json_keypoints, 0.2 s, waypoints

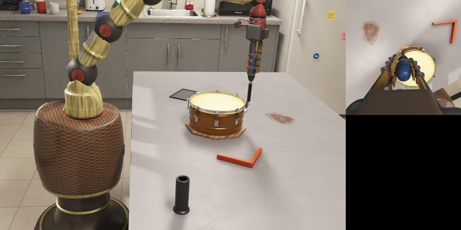R 725 -130 267, 0 0 -100, -58 -82 0, 30. Base. Camera 264 -1623 694, 9 92 -39, 100 -8 3
{"arm": {"points": [725.0, -129.8, 387.1, 739.3, -109.5, 267.1, 710.4, -150.2, 267.2]}, "base": [0.0, 0.0, 0.000]}

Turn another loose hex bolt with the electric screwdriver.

{"arm": {"points": [725.3, -130.0, 390.7, 731.2, -121.7, 270.7, 719.2, -138.4, 270.7]}}
